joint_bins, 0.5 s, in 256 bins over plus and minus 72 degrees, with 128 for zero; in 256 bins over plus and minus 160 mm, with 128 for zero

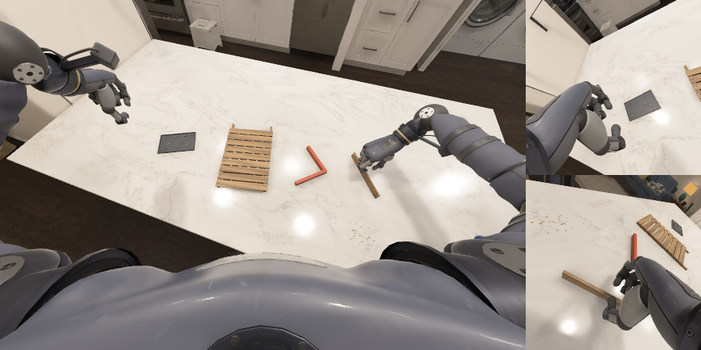R joints 41 66 -53 81 110 -87 -93, 414 -390 39, -14 -3 -99, -20 98 0, 10, tips 17 29 106, 18 65 107, 6 44 74, -10 40 66, -21 39 59. L joints 46 67 -24 128 59 -98 53, 469 331 273, 0 0 -100, -98 -21 0, 18, tips 17 -24 106, 17 -70 108, 6 -44 74, -10 -40 66, -22 -39 59. Torso joints 662. Base. Camera 114 -1 594, 47 -1 -89, -2 -100 0

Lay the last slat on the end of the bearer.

125 124 127 123 125 131 124 20 128 129 128 128 127 128 128 128 128 128 128 128 128 128 128 128 128 128 128 128 128 128 47 128 128 128 128 128 128 128 128 128 128 128 128 128 128 128 128 128 128 128
